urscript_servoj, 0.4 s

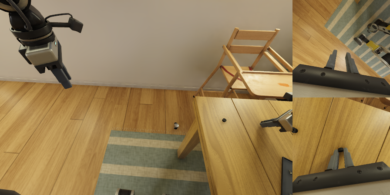R joints 54 75 -84 73 -75 42 -46, 441 -502 26, 31 16 -94, 54 -84 4, 16. L joints 93 66 -79 119 -82 101 -6, 371 269 283, 0 0 -100, -86 -51 0, 27. Torso joints 426. Base. Head 5 50. Camera 116 7 535, 64 6 -77, 10 -100 0
servoj([0.9435, 1.3098, -1.4671, 1.2735, -1.3060, 0.7412, -0.7959]) # right
rq_move(218) # right
servoj([1.6317, 1.1501, -1.3873, 2.0776, -1.4332, 1.7660, -0.0995]) # left
rq_move(192) # left
set_torso([0.426])
set_base([0.000, 0.000, 0.0000])
set_head([0.0957, 0.8720])

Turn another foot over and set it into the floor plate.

servoj([0.8934, 1.3248, -1.4366, 1.2497, -1.1600, 0.7057, -0.8989]) # right
rq_move(255) # right
